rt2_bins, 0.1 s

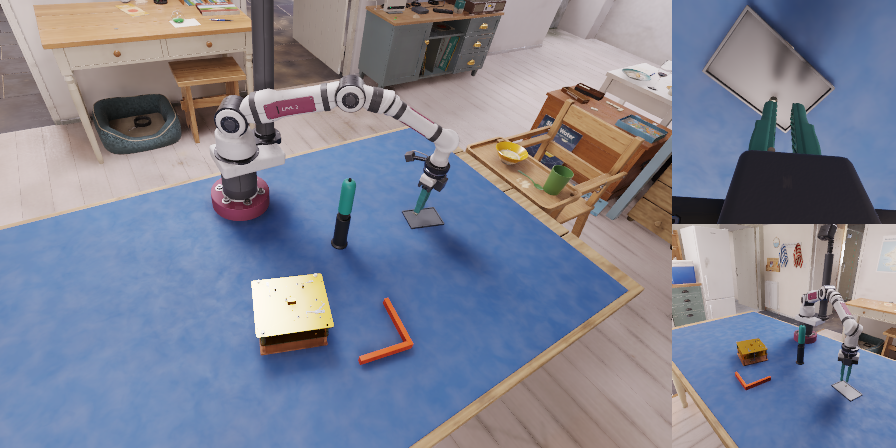R 293 456 50, -5 0 -100, 36 -93 -2, 12. Camera 864 -286 812, -57 43 -70, 51 85 11

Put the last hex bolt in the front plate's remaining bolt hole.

0 125 130 126 126 132 122 216
